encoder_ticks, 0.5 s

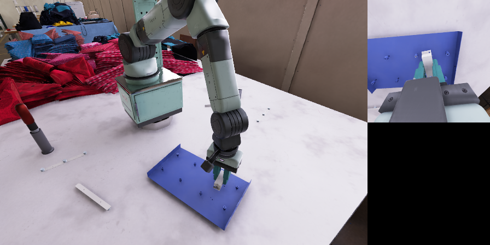R joints -9 58 -10 94 18 31 -126, 515 -5 58, -1 1 -100, 91 42 0, 21. Camera 772 -309 553, -69 44 -58, 56 83 -3
1943,2705,1938,3114,2254,2397,612,21

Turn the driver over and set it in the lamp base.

1966,2746,1932,3075,2270,2393,643,0
